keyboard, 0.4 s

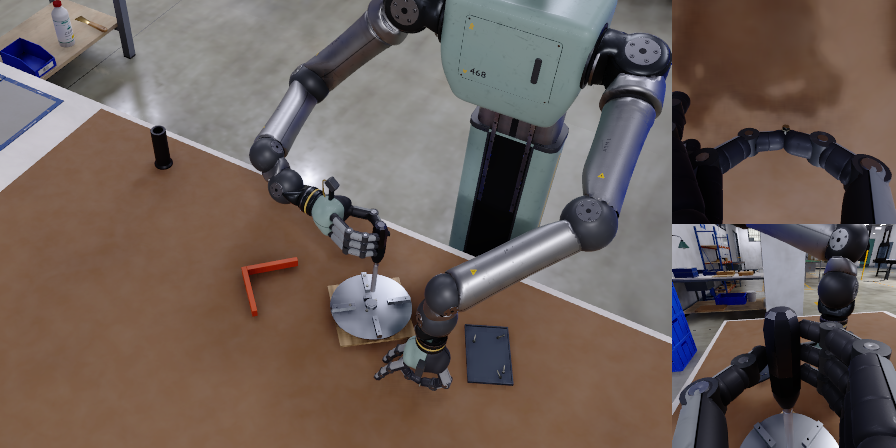R 111 1236 1122, 81 4 -58, -58 -6 -81, 23, tips 0 -21 145, 23 20 146, 0 19 146, -23 19 147. L 208 1453 917, -3 100 1, 91 3 -41, 0, tips 0 8 129, 23 -84 142, 0 -6 131, -23 -84 142. Base. Camera 1477, 2 73 68, 100 -2 0

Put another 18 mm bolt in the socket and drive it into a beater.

R> d44 w14 k15 q1 j10 x15 L> r36 s1
